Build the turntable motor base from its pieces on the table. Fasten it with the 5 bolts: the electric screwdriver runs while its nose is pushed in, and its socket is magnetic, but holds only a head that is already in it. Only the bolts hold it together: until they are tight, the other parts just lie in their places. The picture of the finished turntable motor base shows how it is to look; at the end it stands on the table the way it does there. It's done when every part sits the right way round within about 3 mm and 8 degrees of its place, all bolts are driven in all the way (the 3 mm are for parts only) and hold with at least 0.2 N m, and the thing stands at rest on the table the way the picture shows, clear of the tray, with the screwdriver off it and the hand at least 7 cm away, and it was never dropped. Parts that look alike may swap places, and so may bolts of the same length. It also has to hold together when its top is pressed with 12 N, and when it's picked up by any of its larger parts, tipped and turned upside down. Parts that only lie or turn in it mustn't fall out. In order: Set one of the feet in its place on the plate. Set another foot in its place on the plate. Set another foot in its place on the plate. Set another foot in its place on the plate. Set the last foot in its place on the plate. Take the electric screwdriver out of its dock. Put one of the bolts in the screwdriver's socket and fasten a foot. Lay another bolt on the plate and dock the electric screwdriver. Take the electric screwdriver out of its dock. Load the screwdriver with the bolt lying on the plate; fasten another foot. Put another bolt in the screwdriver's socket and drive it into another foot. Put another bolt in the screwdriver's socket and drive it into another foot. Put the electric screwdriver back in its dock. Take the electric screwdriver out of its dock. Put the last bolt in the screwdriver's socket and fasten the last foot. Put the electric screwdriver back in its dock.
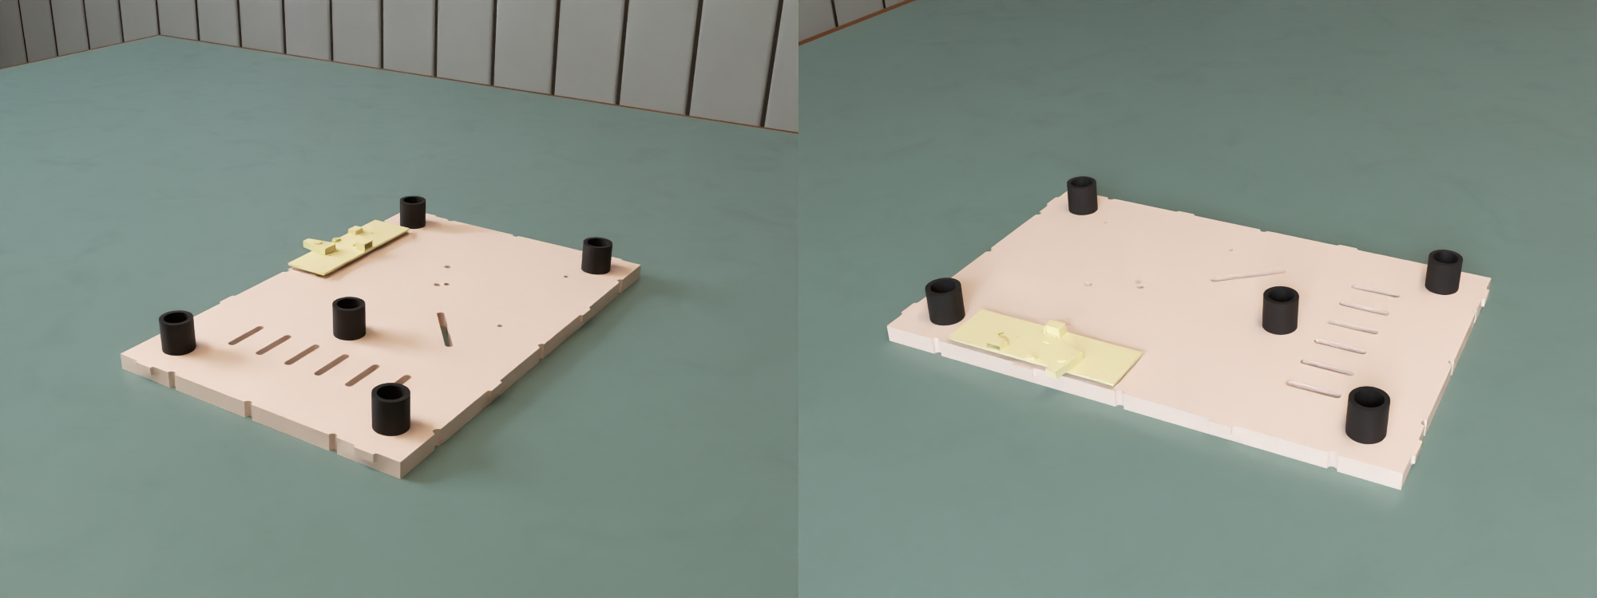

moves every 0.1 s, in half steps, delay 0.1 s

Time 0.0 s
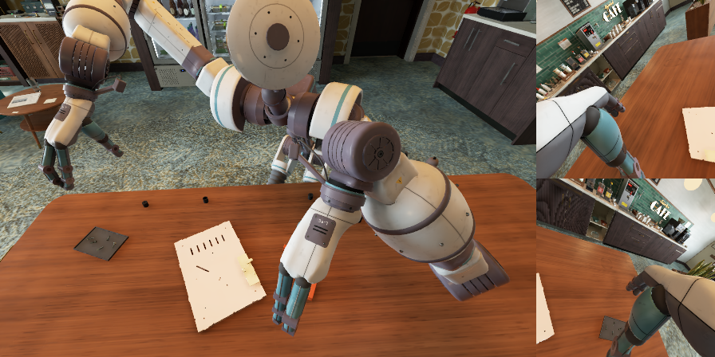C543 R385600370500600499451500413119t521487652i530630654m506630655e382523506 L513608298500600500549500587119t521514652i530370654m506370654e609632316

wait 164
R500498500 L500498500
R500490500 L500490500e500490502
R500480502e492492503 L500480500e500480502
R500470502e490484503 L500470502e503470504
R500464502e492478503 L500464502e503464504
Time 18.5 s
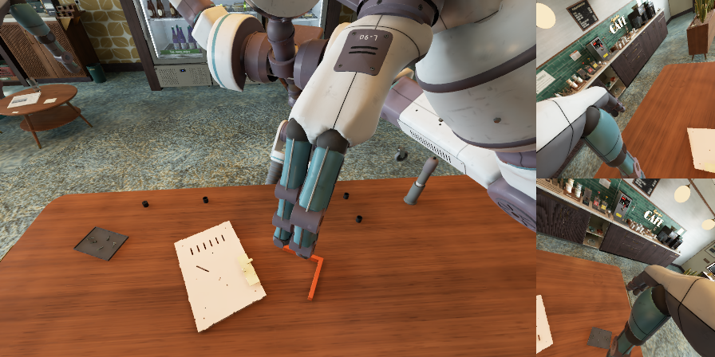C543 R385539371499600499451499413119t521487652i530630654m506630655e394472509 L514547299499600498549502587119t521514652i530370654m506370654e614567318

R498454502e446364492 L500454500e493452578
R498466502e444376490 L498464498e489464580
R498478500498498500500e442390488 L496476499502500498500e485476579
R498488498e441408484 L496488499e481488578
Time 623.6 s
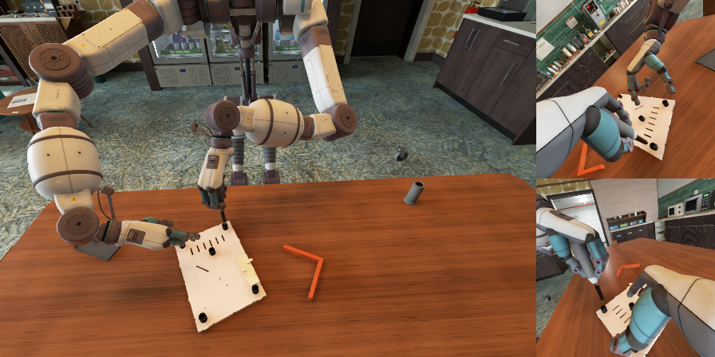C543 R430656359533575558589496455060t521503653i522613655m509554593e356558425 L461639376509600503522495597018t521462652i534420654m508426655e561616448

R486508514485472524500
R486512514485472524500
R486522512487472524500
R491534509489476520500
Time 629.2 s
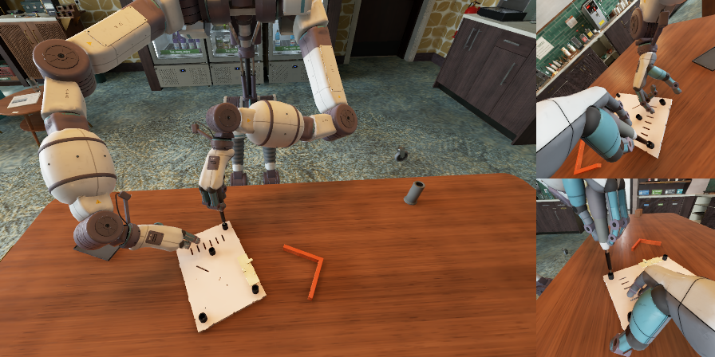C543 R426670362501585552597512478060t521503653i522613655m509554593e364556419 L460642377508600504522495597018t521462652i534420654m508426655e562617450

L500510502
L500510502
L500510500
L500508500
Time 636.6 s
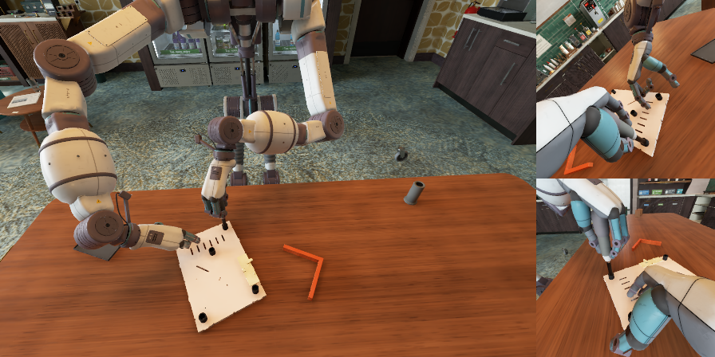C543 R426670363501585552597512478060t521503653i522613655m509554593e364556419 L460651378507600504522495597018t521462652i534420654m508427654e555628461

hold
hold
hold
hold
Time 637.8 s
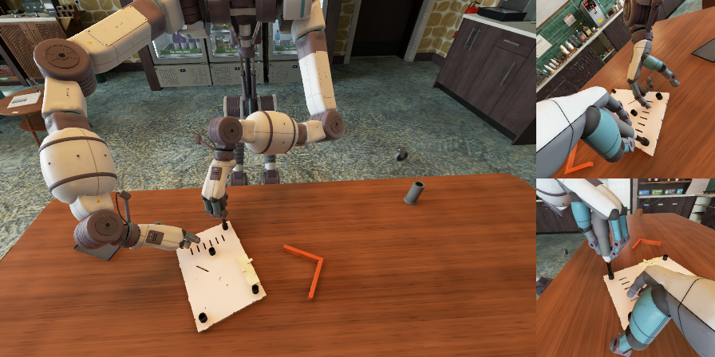C543 R426670363501586552597512478060t521503653i522613655m509554593e364556419 L460652378508600503522495597017t524462652i534420654m508429652e555628461

hold
Lt501467487m500509495
L500514500
hold
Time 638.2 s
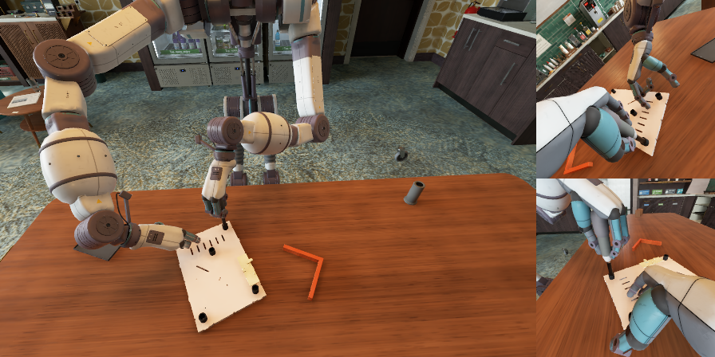C543 R425670363501586552597512478060t521503653i522613655m509554593e364556419 L460652378508600503522495597017t524463652i534420654m508430652e544636471

L502516500
L502518500
Lt503467487
hold
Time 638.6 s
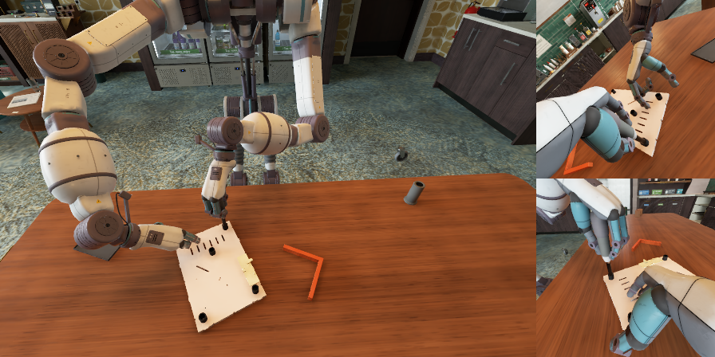C543 R426670363501586552597512478060t521503653i522613655m509554593e364556419 L460652378507600503522495597017t523462652i534420654m508429652e544636471

hold
hold
hold
hold
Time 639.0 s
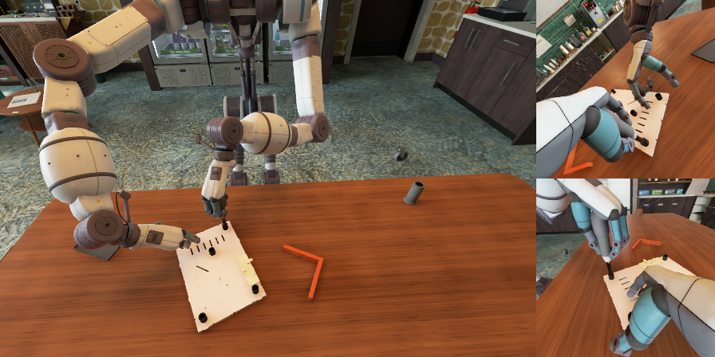C543 R426670363501586552597512478060t521503653i522613655m509554593e364556419 L460652378507600503522495597017t523462652i534420654m508429652e544636471

hold
hold
hold
hold
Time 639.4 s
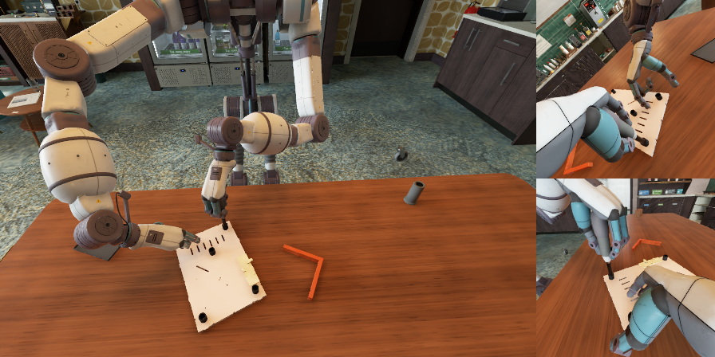C543 R426670363501586552597512478060t521503653i522613655m509554593e364556419 L460652378507600503522495597017t523462652i534420654m508429652e544636471

hold
hold
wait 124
R500504498 L502516500
R500510498 L502512500e514496498
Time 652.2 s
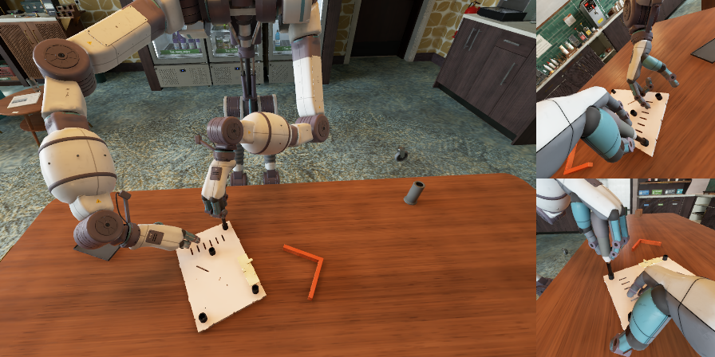C543 R426670363501586552597512478060t521503653i522613655m509554593e364556419 L460652378507600504522495597017t523462652i534420654m508429652e544636471

R500516498 L500506500e523490489
R500518498 L500502500e524486484
R500516498 L502498500
R500512500 L502500500e513494494
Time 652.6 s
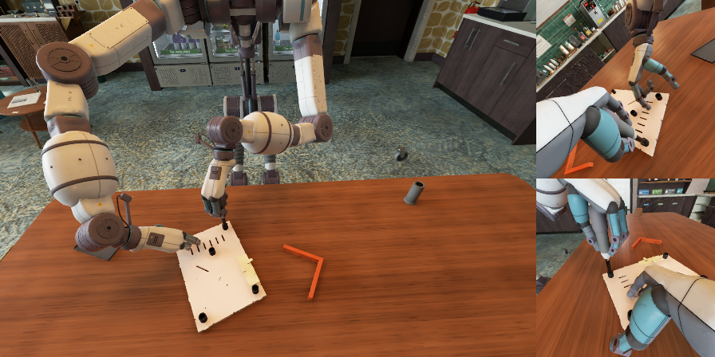C543 R426673362501585552597512478060t521503653i522613655m509554593e365557419 L460651378508600504522495597017t523462652i534420654m508429652e547634468

R500512500 L502502500
hold
R500510502 L500500500i497518494
Ri499501500 L500492500
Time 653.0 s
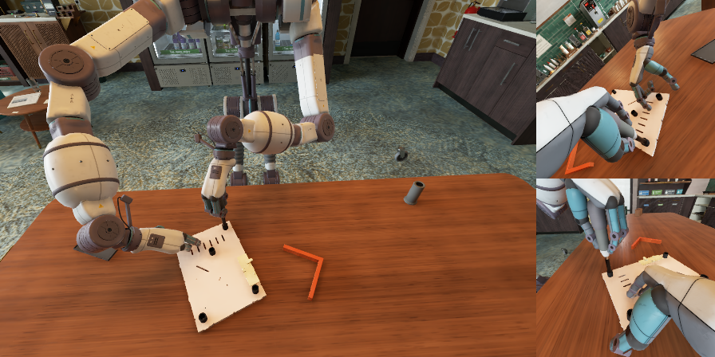C543 R426674362502586552597511478060t521503653i522612655m509554593e366559419 L460650378507600504522495597017t523462652i534420654m508429652e548633467

L500480500
Ri498502500 L500462498e503488481
L501446494500504500500e522468456
L504434483500514500500e534454441
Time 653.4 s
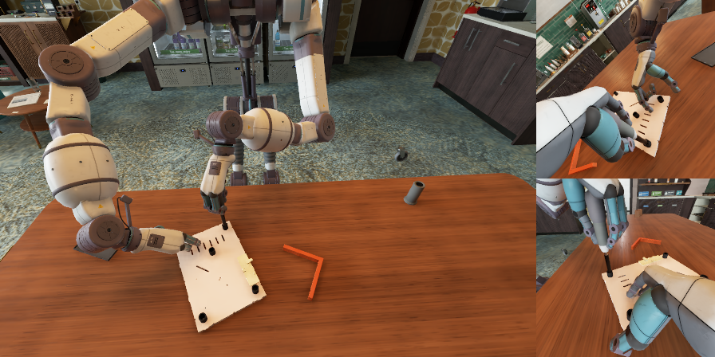C543 R426674362503586551597510478060t521503653i522612655m509554593e366559419 L460644378508600503523495597017t523462652i534420654m508429652e550631463

R500502502 L508428469500524500500
R500488502i498502499 L510438456502532500500
R498464502t500503500i499499500 L509446448502536500500
R494432501498498500500t500506500i501494500 L508448446500538502500
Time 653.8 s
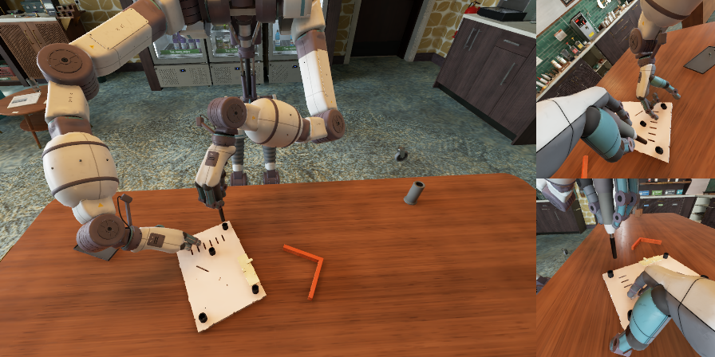C543 R426672362502586552597511478061t521503653i520614654m509554593e365558419 L462633371509600502539495592017t523462652i534420654m508429652e554624454

R486420502496492499500t500509500i501491500 L511448448500540502500
R468436505491480495500t500510495i501489494 L511452450500540502500
R454458507487472492500t501511487i501489488 L511454448500540502500
R444476506487468492500t502510484i502490484 L510454446500540502500
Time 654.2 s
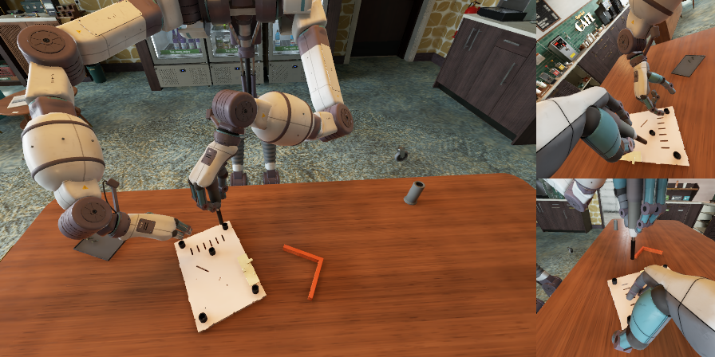C543 R421658363499588547599509486043t522514651i522601651m509554593e359548421 L463623361509600499562495578017t523462652i534420654m508429652e557614445

R442480504485466492500t502506487i503492487 L510450446500540500500
R444482504484466490500t501506491i502492492 L509450448500538500500
R444482506484466490500t501508496i502491497 L509452450500538502500
R445484508485466492500t500510498i501491499 L509454450500538502500
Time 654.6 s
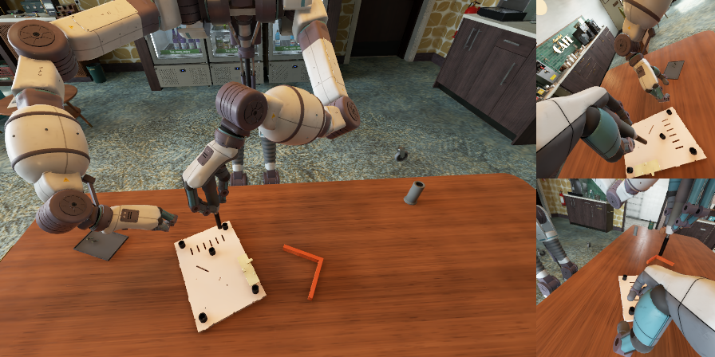C543 R410654363495593535600502509027t524524634i525589635m509554593e352546425 L465613350509600497581495558017t523462652i534420654m508429652e559604435

R444482506485466492500t500508499i501490500 L509456452500536502500
R444484506485466492500t500505499i500495500 L508462460500530500500
R444486506485466492500t500505500i500496500e480484515 L506472469500524500500
R444486506487466492500t500504500i500499500 L503480479500516500500
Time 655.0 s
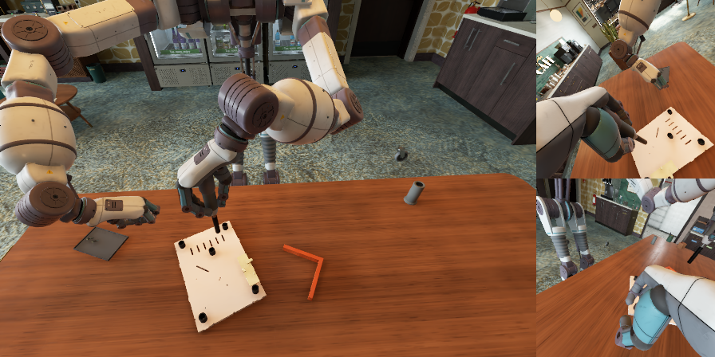C543 R397651364494598521594498535012t524534633i526579635m509554593e346543430 L466605340507600495593495535017t523462652i534420654m508429652e556592426

R446486504487466492500t500498499i500497499m500500499 L502486488500508500500
R447490508489466494500t500500498i501494498m500500496
R447494508489466494500t501504498i502491497
R448496506489464494500t501506498i501492497m500500496 L500498500500500500500m500510495
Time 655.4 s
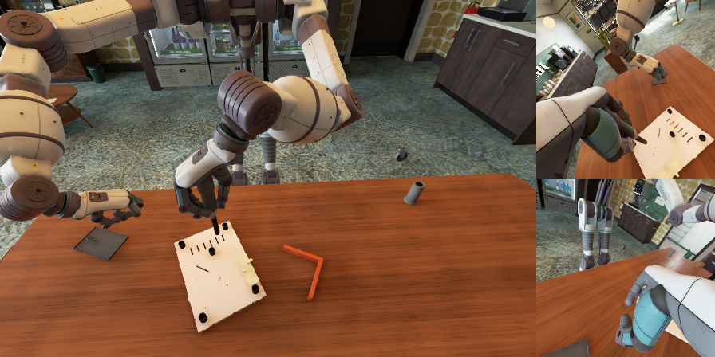C543 R387648365496599512584497554009t524535632i527575634m509554590e343542432 L467603338507600495595495532017t523462652i534420654m508429652e555590425

R446500506491464495500t501506498m500500496
R448502504493462495500t500500502i499507503m500500503
R450504501493462497500t499499503m500499505
R450508501495462497500i499507503
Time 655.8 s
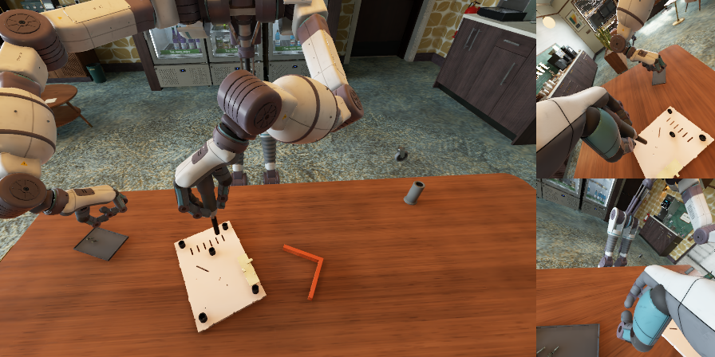C543 R377648366499600504567498574003t525540632i527573634m509554589e341542434 L467603338507600495595495532017t523462652i534420654m508429652e555590425

R452510503496462499500m500501503
R454514503498462498500m500501501
R456516502498462500500e512498488
R456520502498462502500
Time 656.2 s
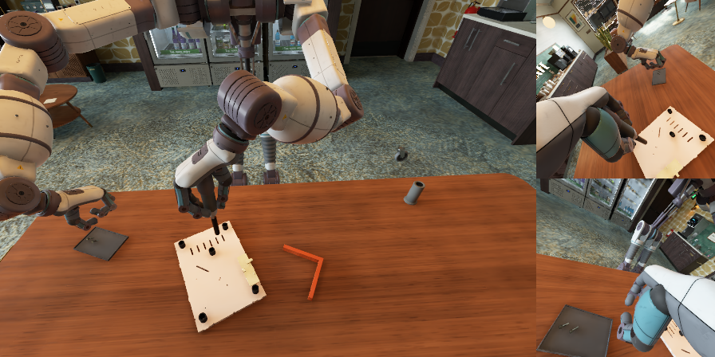C543 R366651366501600501543499590006t524539633i527577635m509554593e342542433 L467603338507600495595495532017t523462652i534420654m508429652e555590425

R456520500498462502500
R456522502500462502500
R456522502500462502500
R458522502500462502500
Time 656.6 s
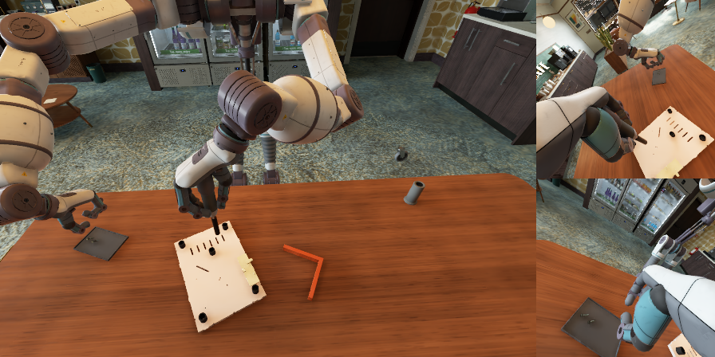C543 R357655367501600500517499599006t524539633i527577635m509554593e344543432 L467603338507600495595495532017t523462652i534420654m508429652e555590425

R460524502500462502500
R460526502500462502500
R464532501498468502500
R476544501498480502500
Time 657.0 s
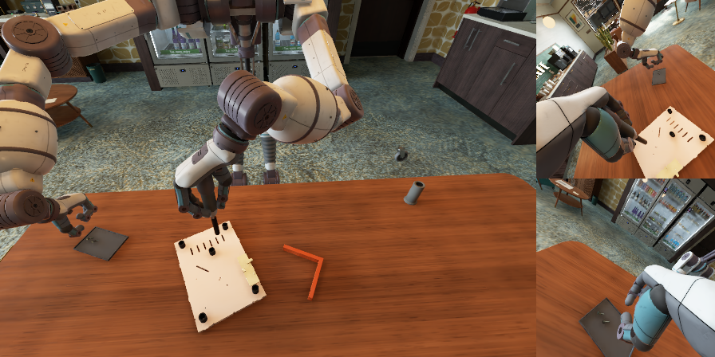C543 R349660367501600501494499600006t524539633i527577635m509554593e345545431 L467603338507600495595495532017t523462652i534420654m508429652e555590425

R488550502498490502500
R498542500
R500526500
hold
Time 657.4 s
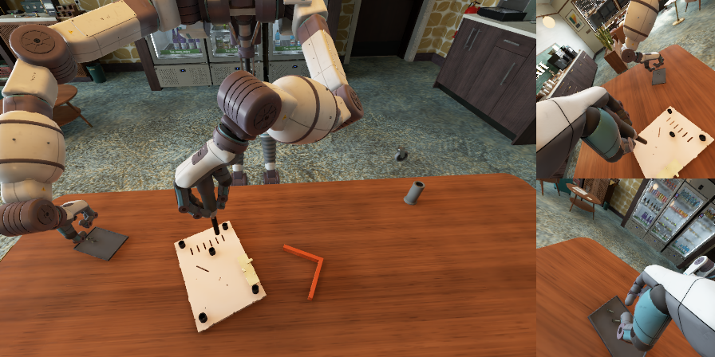C543 R347668367500600500487500599006t524539633i527577635m509554593e347549430 L467603338507600495595495532017t523462652i534420654m508429652e555590425

R500502502500500500500
hold
R500500500
hold
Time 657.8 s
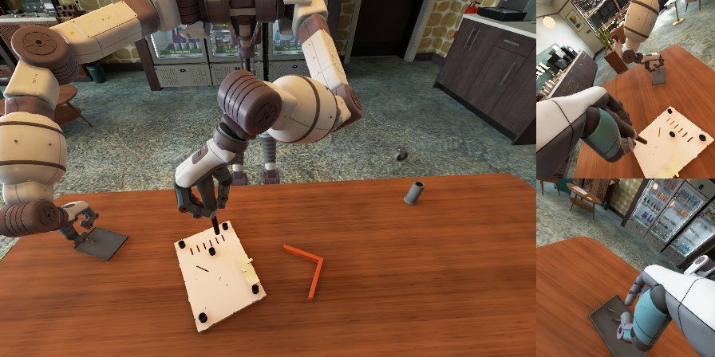C543 R347669367500600500487500599006t524539633i527577635m509554593e347550430 L467603338507600495595495532017t523462652i534420654m508429652e555590425

hold
hold
hold
hold
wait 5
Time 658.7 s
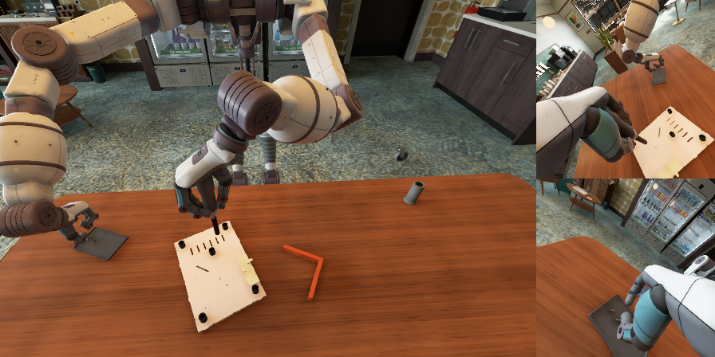C543 R347669367500600500487500599006t524539633i527577635m509554593e347550430 L467603338507600495595495532017t523462652i534420654m508429652e555590425

hold
hold
hold
hold
hold
hold
hold
hold
hold
hold
hold
hold
hold
Lt504468488
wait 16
Lt503468488
hold
hold
hold
hold
hold
hold
hold
hold
hold
hold
Lt502468487
hold
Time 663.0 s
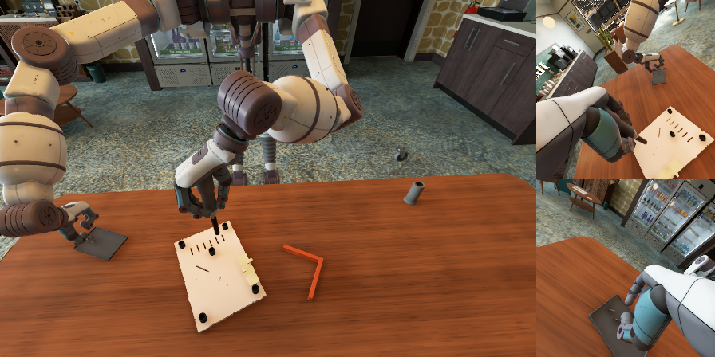C543 R347669367500600500487500599006t524539633i527577635m509554593e347550430 L467603338507600495595495532017t524462652i534420654m508429652e555590425

hold
hold
hold
hold
hold
hold
hold
hold
hold
hold
hold
hold
hold
hold
hold
hold
hold
hold
hold
hold
hold
hold
hold
hold
hold
hold
hold
hold
hold
hold
hold
hold
hold
hold
hold
hold
hold
hold
hold
Lm500511494
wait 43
R496506503500498500500
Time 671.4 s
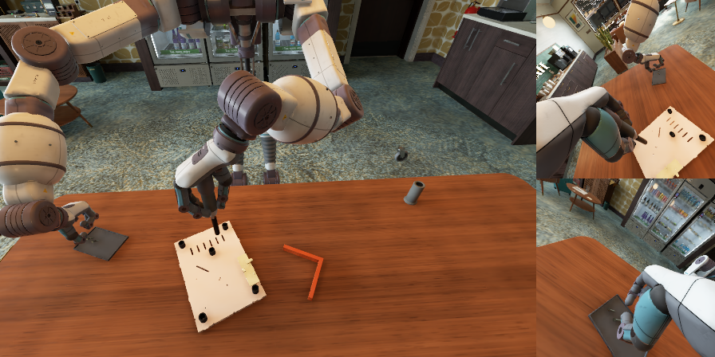C543 R347669367500600500487500599006t524539633i527577635m509554593e347550430 L467603338507600495595495532017t523462652i534420654m508429652e555590425

R491518505500494500500
R485530510500490500500
R481538511500488500500 Lt503468487
R481538511500490500500
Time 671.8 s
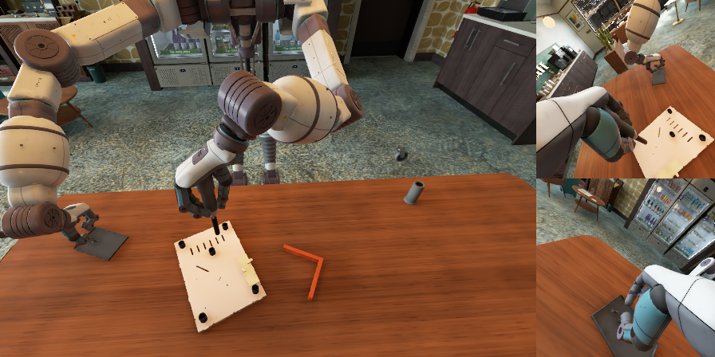C543 R344674369500600501481499598006t524539633i527577635m509554593e348553430 L467603338507600495595495532017t523462652i534420654m508429652e555590425

R489534506498494500500
R495528505498496500500e509510495
R498522500
R500514500
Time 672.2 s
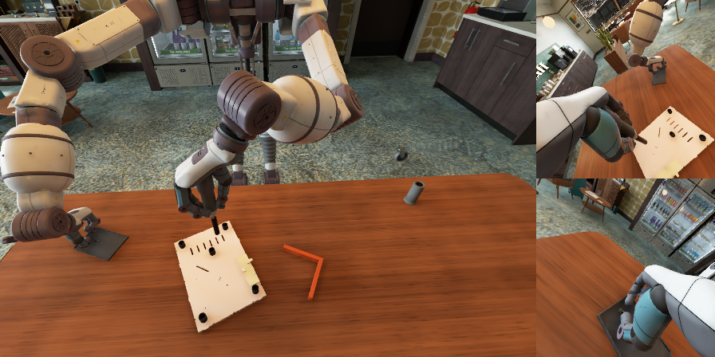C543 R343680370500600500478500598006t524539633i527577635m509554593e349556430 L467603338507600495595495532017t524462652i534420654m508429652e555590425

R502508502
hold
hold
hold
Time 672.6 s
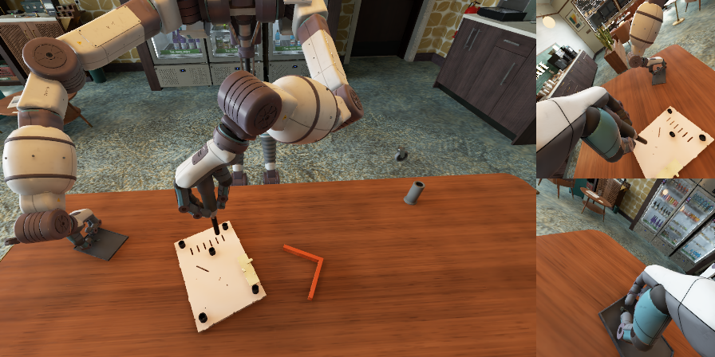C543 R343681370500600500478500598006t524539633i527577635m509554593e350556429 L467603338507600495595495532017t524462652i534420654m508429652e555590425

hold
R500500500
R500502500
R500506500
hold
R500506500
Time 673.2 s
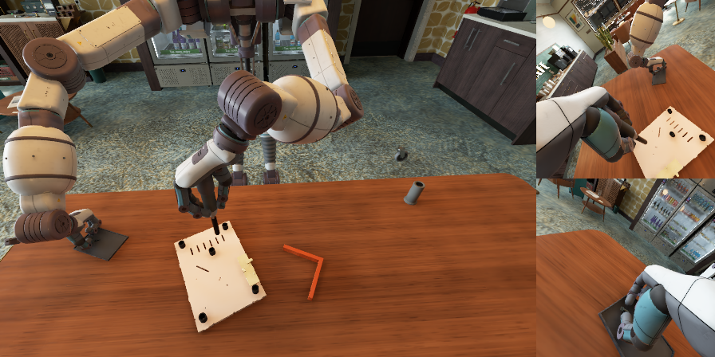C543 R343682370500600500478500598006t524539633i527577635m509554593e350557429 L467603338507600495595495532017t524462652i534420654m508429652e555590425

R500504500
Rt500501500
R500502500
Rt501503499i500498500m500500498
Rt501505498i501496499m500499496
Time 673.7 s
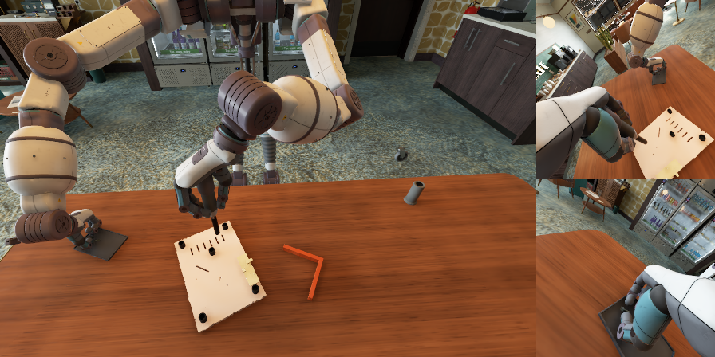C543 R343682370500600500478500598005t524540633i527576635m509554593e350557429 L467603338507600495595495532017t524462652i534420654m508429652e555590425

Rt501505498i501496499
Rt500504499i500496499m500500496
Rt500503499m500500496
Ri500498500m500500496
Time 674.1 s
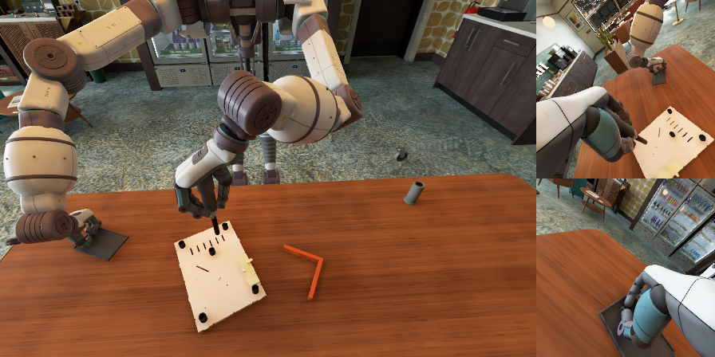C543 R343682370500600500478500598000t525545631i527572633m509554588e350557429 L467603338507600495595495532017t524462652i534420654m508429652e555590425

Rt500503500i500498500m500500496
Ri500498500m500500496
Rt500502500i500498500m500500496
Rt499495502i499504502m500500507
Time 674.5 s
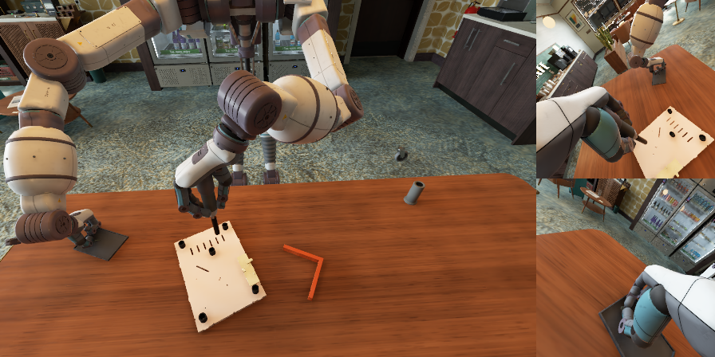C543 R343682370500600500478500598000t525548631i528569633m509554583e350557429 L467603338507600495595495532017t524462652i534420654m508429652e555590425

Rm500502509 Li498517494
Rt499498502i499502502m500501510
Rt500501501m500500503 Lt503468488
Rt500504500i500498501m500499502
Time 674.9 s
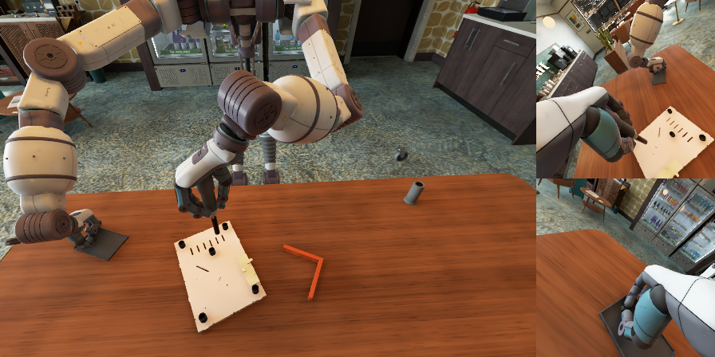C543 R343682369500600500478500598000t524544633i527572634m509555591e350557429 L467603338507600495595495532017t524462652i535420654m508429652e555590425

Rt500505500i500496501 Li496517495
Rt500505500
Rt500504500i500496501
Rt500501499i500499500
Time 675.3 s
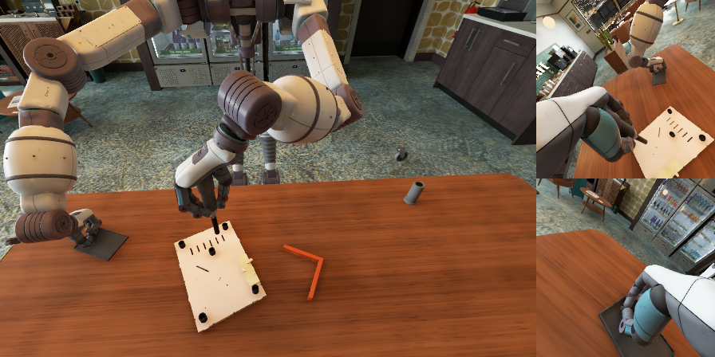C543 R343682370500600500478500598000t524549634i527568635m509554593e350557429 L467603338507600495595495532017t524462652i534420654m509429652e555590425

Rt501502497i501497498m500500498 Li497518494
Rt501504497i501496497m500499496
Rt501505498
Rt501505498i501496498m500500496
